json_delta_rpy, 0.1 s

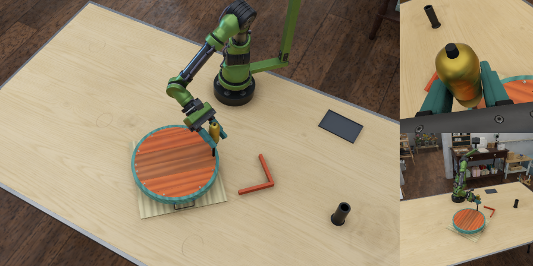R 343 -181 204, 75 43 -50, 49 -87 0, 40. Camera 1132 -463 1468, -54 15 -83, 28 96 -1

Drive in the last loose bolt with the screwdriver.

{"arm": {"position": {"x": -0.7, "y": -0.5, "z": -0.5}, "grip": 0.00}}
